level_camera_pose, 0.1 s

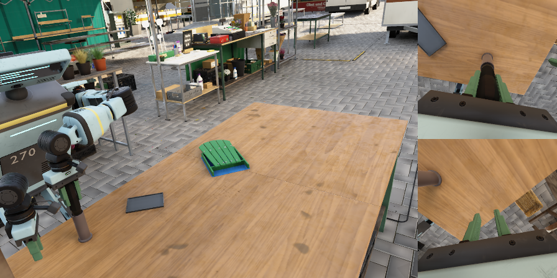R -540 602 652, 0 100 0, 42 0 -91, 30. L -502 557 834, -1 100 0, -58 0 -81, 31. Base. Camera 1484, -4 41 91, 100 9 0
R365650413500600500542500409030 L374639459499600500442500419031 B500500500

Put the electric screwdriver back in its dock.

L375640459500600500442500419053
